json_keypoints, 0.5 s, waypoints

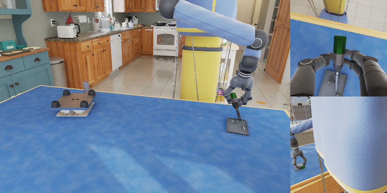R 572 220 78, -36 -6 -93, -18 98 0, 25, tips 0 -25 176, 15 23 178, -15 23 177. Base. Camera 1693 50 522, -89 -27 -38, -29 96 0
{"arm": {"points": [615.2, 227.7, 189.2, 576.1, 198.0, 77.4, 568.0, 242.7, 77.6], "thumb": [0.0, -24.6, 175.9], "index": [15.2, 23.5, 177.6], "middle": [-15.2, 23.3, 177.3]}, "base": [0.0, 0.0, 0.000]}

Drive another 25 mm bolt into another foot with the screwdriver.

{"arm": {"points": [627.1, 233.0, 184.9, 586.8, 210.2, 73.1, 581.2, 240.9, 73.2], "thumb": [0.0, 4.1, 163.4], "index": [15.2, -2.1, 167.7], "middle": [-15.2, 0.1, 167.6]}, "base": [0.0, 0.6, 0.000]}
